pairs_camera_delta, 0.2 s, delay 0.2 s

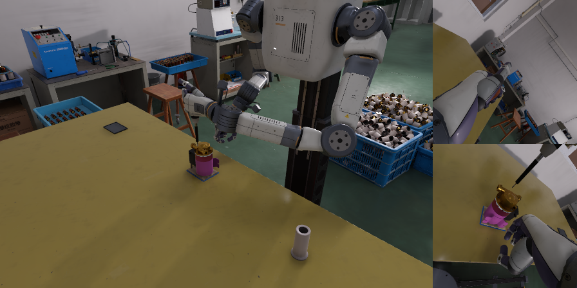R 39 -6 1239, 2 87 50, -92 21 -32, 4, tips 17 33 106, 18 61 107, 6 43 74, -10 40 66, -21 39 59. L -75 -193 1077, -5 -55 83, 100 -3 4, 0, tips 66 -95 80, 22 -49 83, 5 -47 82, -12 -43 78, -30 -51 78. Base. Camera 712, -2 -86 -50

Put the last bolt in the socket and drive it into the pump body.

R: position x=+0 y=+0 z=+0 grip=-1 thumb thumb_x=+0 thumb_y=+0 thumb_z=+0 index index_x=+0 index_y=+0 index_z=+0 middle middle_x=+0 middle_y=+0 middle_z=+0 ring ring_x=+0 ring_y=+0 ring_z=+0 little little_x=+0 little_y=+0 little_z=+0 | L: position x=+2 y=+13 z=+6 rotation rx=+0.4 ry=-1.1 rz=+1.0 thumb thumb_x=-1 thumb_y=+0 thumb_z=+0 index index_x=+0 index_y=+0 index_z=-4 middle middle_x=+0 middle_y=+0 middle_z=-4 ring ring_x=+0 ring_y=+0 ring_z=-4 little little_x=+0 little_y=+0 little_z=-1 | base forward=+0 left=+0 turn_left=+0.0
